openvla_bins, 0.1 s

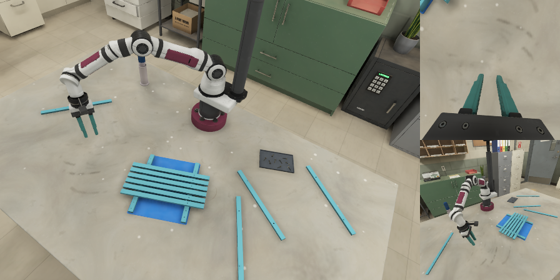R -490 -29 1086, 1 79 62, -90 28 -34, 30. Camera 902, 9 -65 -75

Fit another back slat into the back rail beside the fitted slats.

116 119 135 119 148 149 94
